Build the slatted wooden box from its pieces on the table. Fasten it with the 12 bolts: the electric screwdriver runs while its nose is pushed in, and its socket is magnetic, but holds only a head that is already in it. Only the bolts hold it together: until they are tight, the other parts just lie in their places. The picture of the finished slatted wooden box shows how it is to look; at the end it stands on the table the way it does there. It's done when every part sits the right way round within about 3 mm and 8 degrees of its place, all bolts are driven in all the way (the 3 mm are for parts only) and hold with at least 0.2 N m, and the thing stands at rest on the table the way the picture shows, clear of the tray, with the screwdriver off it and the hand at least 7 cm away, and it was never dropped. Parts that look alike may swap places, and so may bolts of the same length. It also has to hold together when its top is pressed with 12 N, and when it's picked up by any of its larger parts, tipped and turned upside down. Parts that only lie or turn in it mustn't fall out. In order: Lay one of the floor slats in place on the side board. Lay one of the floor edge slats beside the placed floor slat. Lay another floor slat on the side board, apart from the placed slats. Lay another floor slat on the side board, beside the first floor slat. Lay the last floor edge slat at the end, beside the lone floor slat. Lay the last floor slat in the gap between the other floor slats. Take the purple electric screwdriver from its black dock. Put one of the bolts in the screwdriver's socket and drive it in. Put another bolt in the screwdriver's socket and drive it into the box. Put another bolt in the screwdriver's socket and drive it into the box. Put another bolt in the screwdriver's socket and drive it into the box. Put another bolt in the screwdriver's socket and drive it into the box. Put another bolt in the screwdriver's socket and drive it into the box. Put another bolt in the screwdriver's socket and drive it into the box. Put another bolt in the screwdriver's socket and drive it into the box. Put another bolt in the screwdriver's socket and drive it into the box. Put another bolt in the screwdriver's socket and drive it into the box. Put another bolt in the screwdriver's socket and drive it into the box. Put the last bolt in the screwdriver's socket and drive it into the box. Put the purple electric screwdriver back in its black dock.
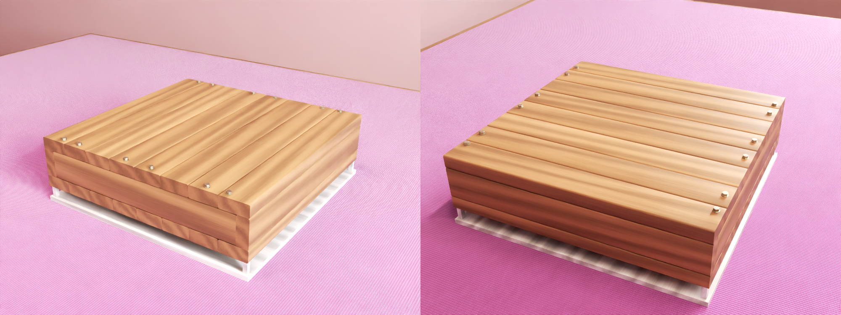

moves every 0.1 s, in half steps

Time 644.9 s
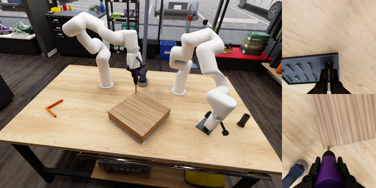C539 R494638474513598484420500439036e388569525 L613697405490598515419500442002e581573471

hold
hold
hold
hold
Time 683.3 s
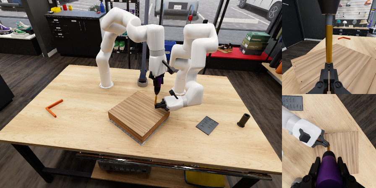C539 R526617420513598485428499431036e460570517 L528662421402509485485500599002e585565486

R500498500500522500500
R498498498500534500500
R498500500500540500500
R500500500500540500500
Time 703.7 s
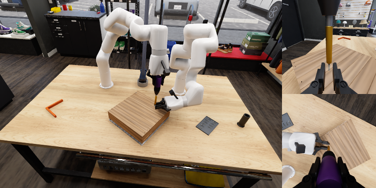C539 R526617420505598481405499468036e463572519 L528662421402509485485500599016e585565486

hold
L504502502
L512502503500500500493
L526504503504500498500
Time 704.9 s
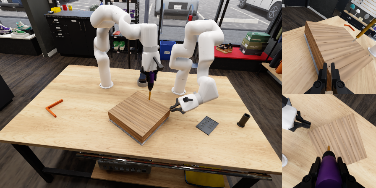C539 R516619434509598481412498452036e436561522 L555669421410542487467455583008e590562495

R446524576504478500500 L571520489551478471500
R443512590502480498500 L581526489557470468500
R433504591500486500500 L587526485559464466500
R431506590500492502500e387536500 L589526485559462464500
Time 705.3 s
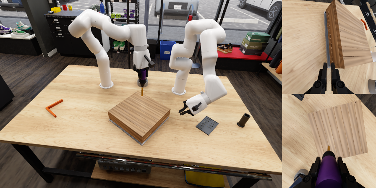C539 R503624450512598483419500441036e402566511 L572674418424565491441438552008e591562497

R437508587 L587526487555460464500
R441510574 L585528489550456463500
R456512559 L585526489546452461500
R468514540 L583524489542452459500
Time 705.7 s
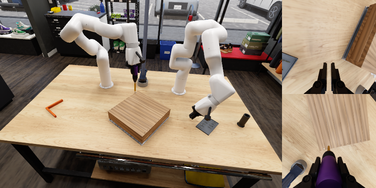C539 R493626465512598483420499440036e385573513 L588679416443582498419443512008e591562494

R482512522e478514500 L585524489538448460500
R493508509 L587524489536446458500e485508471
R498502502 L586524491532446458500
L578526494528450459500
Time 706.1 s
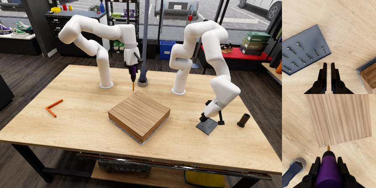C539 R489629469511598484420499440036e382575513 L608684413471596506411475462008e589564488

L570532493523458465500
L553534492517466472500
L532534497510480483500
L516528496505490491500
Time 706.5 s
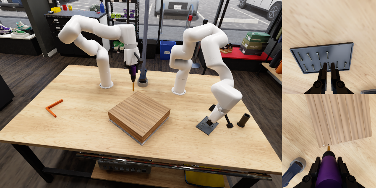C539 R489629469511598484420499440036e382575513 L620690412488598513421498439008e586568479

L506520499
L500512500
L500504500500500498500
hold
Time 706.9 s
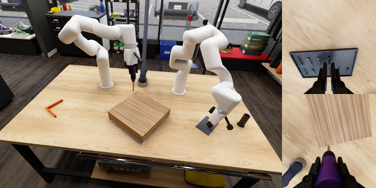C539 R489629469511598484420499440036e382575513 L620693412489598514422500438008e585569477

hold
hold
hold
hold
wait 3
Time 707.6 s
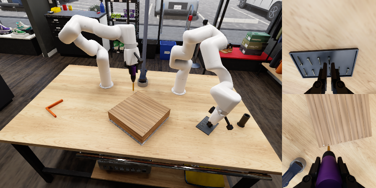C539 R489629469511598484420499440036e382575513 L620693412490598514422501438008e585569477

hold
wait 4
Re507488525
Re518476556
Re528470572
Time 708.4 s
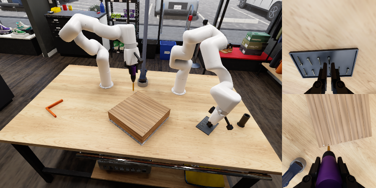C539 R489629469511598484420499440036e384573519 L620693412490598514422501438008e585569477

Re532474573
Re533478569
Re535482565
Re529488551
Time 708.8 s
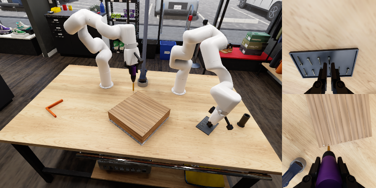C539 R489629469511598484420499440036e391568533 L620693412490598514422501438008e585569477

hold
hold
hold
R500498500
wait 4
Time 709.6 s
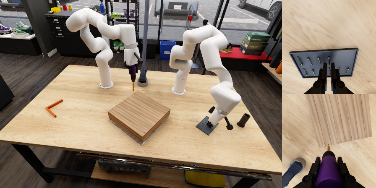C539 R489629469511598484420499440036e393567536 L620693412490598514422501438008e585569477

hold
hold
hold
hold
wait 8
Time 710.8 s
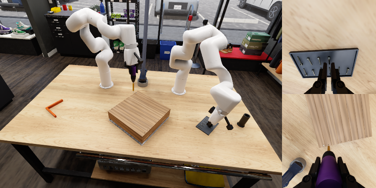C539 R489629469511598484420499440036e393567536 L620693412490598514422501438008e585569477

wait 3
R502500498
R504504498
R502508498
R500508500
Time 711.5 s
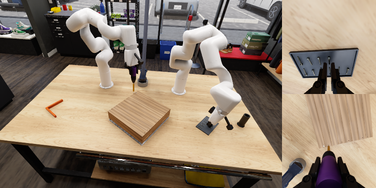C539 R490630469511598484420499440036e393567536 L620693412490598514422501438008e585569477

R500508500
R500506500
R500504500
R500504500
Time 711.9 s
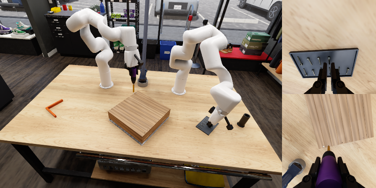C539 R490632468511598483420499440036e393567536 L620693412490598514422501438008e585569477

R500504502
R498506502
R498506502
R498508502
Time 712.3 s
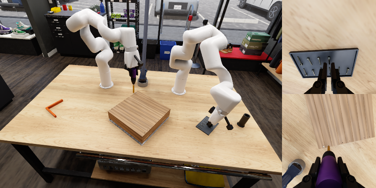C539 R490634469511598483420499440036e393567536 L620693412490598514422501438008e585569477

R500506502
hold
R500500500
hold
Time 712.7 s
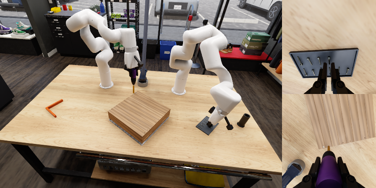C539 R490634469511598483420499440036e393567536 L620693412490598514422501438008e585569477

hold
hold
hold
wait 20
L498502500500498500500
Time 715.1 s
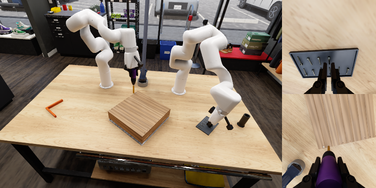C539 R490634469511598483420499440036e393567536 L620693412490598514422501438008e585569477

L498508502500496500500
L496512504500494500500
L496510502500494500500
L498508498
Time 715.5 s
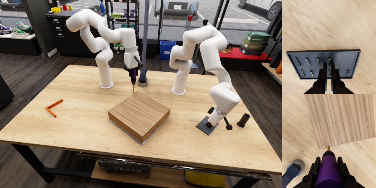C539 R490634469511598483420499440036e393567536 L620695412489598514424501435008e585569476

L498508498500498500500
L500508500
L502506500
L502506500
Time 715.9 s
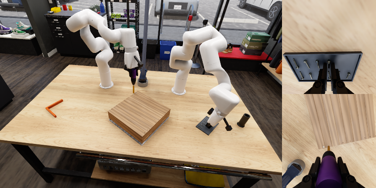C539 R490634469511598483420499440036e393567536 L620697412489598514425501434008e584570475

L500506498
L500500500
hold
L500500500
hold
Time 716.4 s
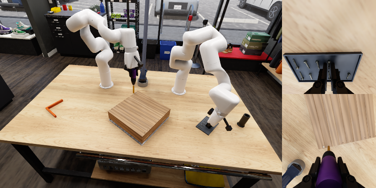C539 R490634469511598483420499440036e393567536 L620697412489598514425501434008e585570475

hold
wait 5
R500500500 L500500500500500500492
R498504502 L500500498
R498510502
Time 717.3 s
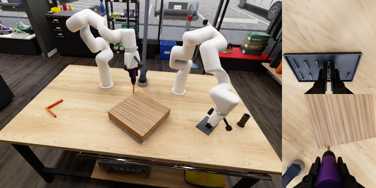C539 R490635469511598483420499440036e393567536 L620697412489598514425501434004e584570475

R498514502
R498516502
R498518502
R498522502
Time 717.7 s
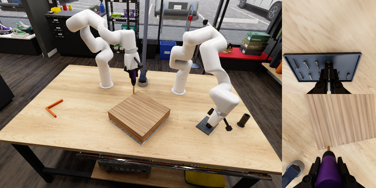C539 R490637469512598483420499440036e393567537 L620697412489598514425501434002e584570475

R496518502
hold
hold
hold
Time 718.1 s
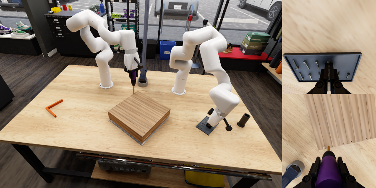C539 R490637469512598483420499440036e393567537 L620697412489598514425501434002e584570475

hold
hold
hold
hold
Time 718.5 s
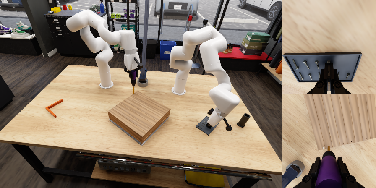C539 R490637469512598483420499440036e393567537 L620697412489598514425501434002e584570475

hold
hold
hold
hold
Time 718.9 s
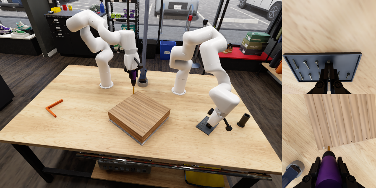C539 R490638469512598483420499440036e393567537 L620697412489598514425501434002e584570475

hold
hold
hold
hold
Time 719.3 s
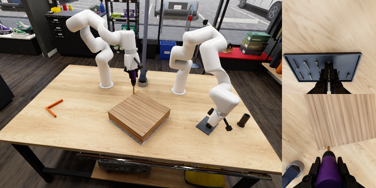C539 R490638469512598483420499440036e393567537 L620697412489598514425501434002e584570475

hold
hold
hold
hold
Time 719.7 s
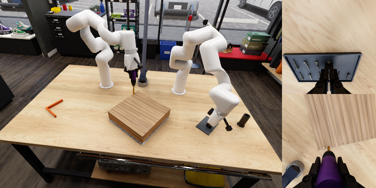C539 R490638469512598483420499440036e393567537 L620697412489598514425501434002e584570475

hold
hold
L500500500498500500500
R498510502 L500498496
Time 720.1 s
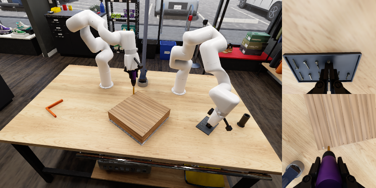C539 R490638469512598483420499440036e393567537 L620697412489599513425500434002e585570475

L499500494494500497500
L499500494489500489500
R496510502 L500504500484500486500
R496512502 L500506502484500486500
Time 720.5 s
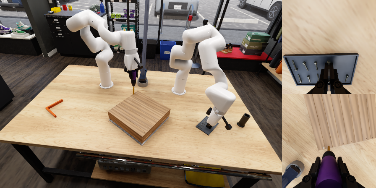C539 R490638469512598483420499440036e393567537 L620697411496600504425500434002e584569478

L500510504487500487500
R498512500 L500512504
hold
hold
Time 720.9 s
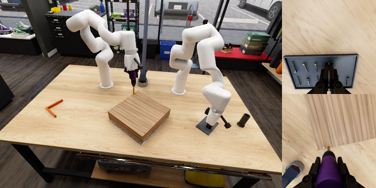C539 R490638469512598483420499440036e394567536 L620697411500600499425500434002e583568480

R498512502 L498504504
L498496504
L490484505500506504500
R498512502 L478470500495516511500
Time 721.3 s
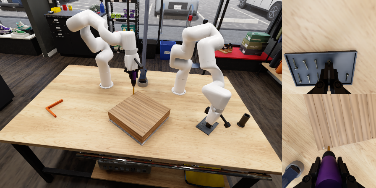C539 R490638469512598483420499440036e394567536 L618695411498600499423498437002e584567481

L460464502492526521500
L439462510491538529500
R496512502 L423460514486548538500
L415464515480554540500
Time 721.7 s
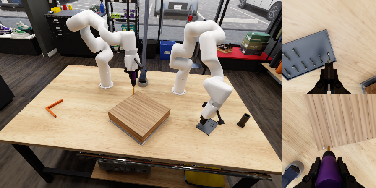C539 R490639469511598483420499440036e394567536 L607688413480598495412480458002e589563492

R496512502 L411468517476556543500
R496512502 L403466516471558545500
L403464512466554544500
R496512502 L405466512462552542500
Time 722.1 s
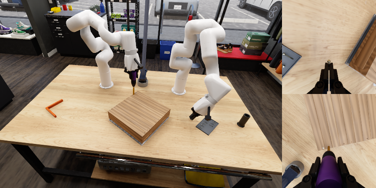C539 R490639469512598483420499439036e394567536 L586681416446583490416446507002e591561498

L405466512458550543500
L407466514454546543500
L407464514450542541500
L409466516446536542500
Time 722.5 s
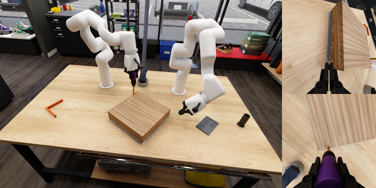C539 R490639469512598483420499440036e394567537 L566673419421560488443436551002e591561499

L409466514444532542500
L407466512440530540500
L407464510440524538500
L407468512444520538500
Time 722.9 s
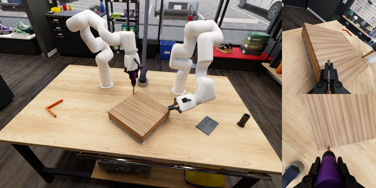C539 R490639469512598483420499440036e394567537 L547666421406531486472453584002e589562494

L409474514451514535500
L414482507463510530500
L430492503476504521500
L448498499489502511500
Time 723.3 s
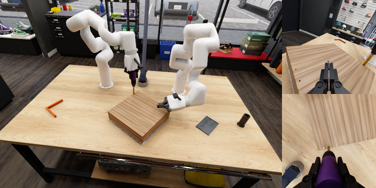C539 R490639469512598483420499440036e394567537 L531662423401510487485471595002e585565486

L468500499496500504500
L484500500
L494500501
hold
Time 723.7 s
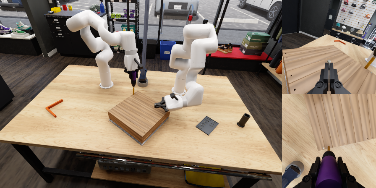C539 R490639469512598483420499440036e394567537 L528662423401509487485471595002e584565485

hold
hold
hold
hold
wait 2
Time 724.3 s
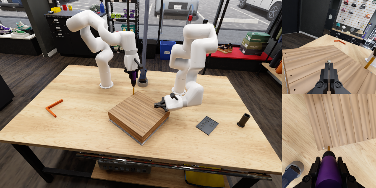C539 R490639469512598483420499440036e394567537 L528662423401509487485471595002e584565485

hold
hold
hold
hold
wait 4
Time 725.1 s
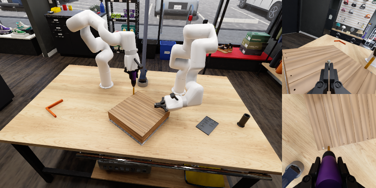C539 R490639469512598483420499440036e394567537 L528662423401509487485471595002e584565485

hold
hold
hold
hold
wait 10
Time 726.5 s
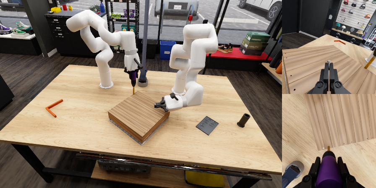C539 R490639469512598483420499440036e394567537 L528662423401509487485471595002e584565485

hold
hold
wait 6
R498508502
R498502502
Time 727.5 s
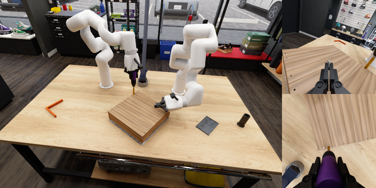C539 R490639469512598483420499440036e394567537 L528662423401509487485471595002e584565485

R498490500
R500478496
R510464483502496502500
R525448467500490502500
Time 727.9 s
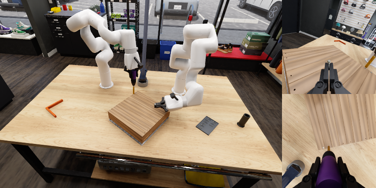C539 R490635468512598484421499439036e395566536 L528662423401509487485471595002e584565485

R541454449500486502500
R551458434500482500500
R558458424500478500500
R562454417500478498500
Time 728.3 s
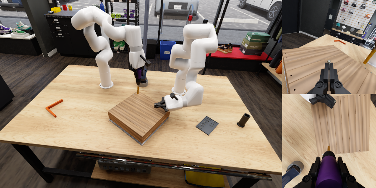C539 R500626455513598486429499429036e408562529 L528662423401509487485471595002e584565485

R564454415500478498500
R564454415500478498500
R563452413498476498500
R562460417498478498500
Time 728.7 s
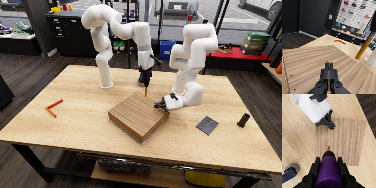C539 R513617438515598489442499418036e430561521 L528662423401509487485471595002e584565485

R554472422498482498500
R545486435500486498500
R531494452498492498500
R521502470498496500500
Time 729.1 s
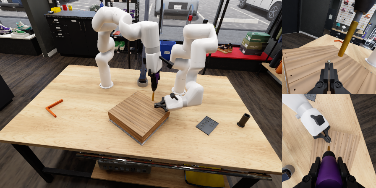C539 R523615424517598490451500413036e447565513 L528662423401509487485471595002e584565485

R510502483
R505502491
R500498496500500498500
hold
